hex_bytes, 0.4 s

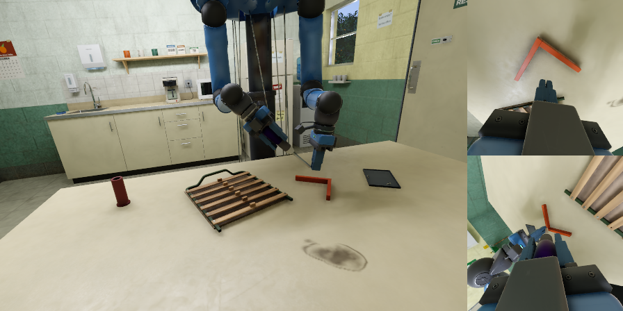R 136 218 725, 66 73 -18, -67 68 30, 39. L 269 323 732, -15 99 -1, -1 -1 -100, 2. Base. Camera 412, -3 33 94, 100 8 0

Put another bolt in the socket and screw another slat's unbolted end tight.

800800800800800800B017F380C817800800800FFF800800800
